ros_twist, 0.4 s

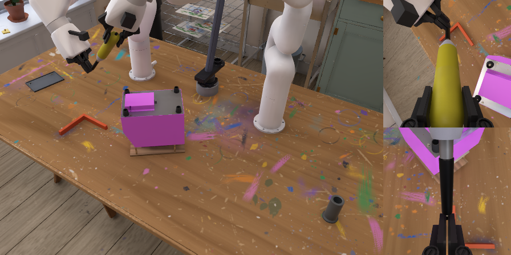R 428 -258 261, 0 63 -77, 100 0 0, 2. L 425 -100 417, 21 -46 -86, -71 54 -46, 33. Camera 1132 648 928, -63 -41 -66, -55 84 1

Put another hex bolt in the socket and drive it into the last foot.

right_twist: {linear: {x: -0.002, y: -0.001, z: 0.005}, angular: {x: -0.13, y: 0.00, z: 0.00}}
right_gripper: {position: 0.000}
left_twist: {linear: {x: 0.001, y: -0.001, z: 0.000}, angular: {x: 0.01, y: 0.46, z: 0.54}}
left_gripper: {position: 0.000}
